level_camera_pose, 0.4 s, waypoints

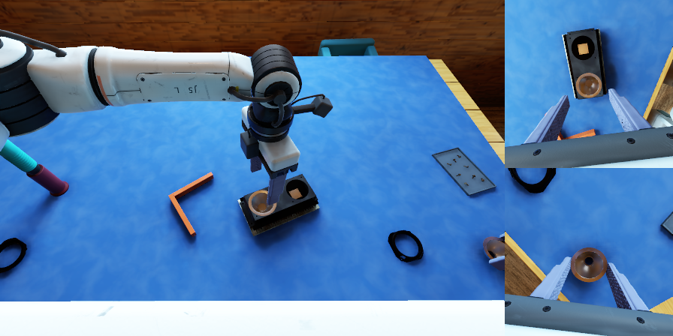R 576 569 155, 0 100 0, 70 0 72, 69. L 25 454 270, -1 100 -1, 39 -1 -92, 77. Base. Head 0 56. Camera 605, 0 83 56, 100 0 0
R644642289500600500570500572069 L506613317499600499539499408077 B500500500 E500500

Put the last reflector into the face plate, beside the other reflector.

R644640289500600500570500572067 L505613317
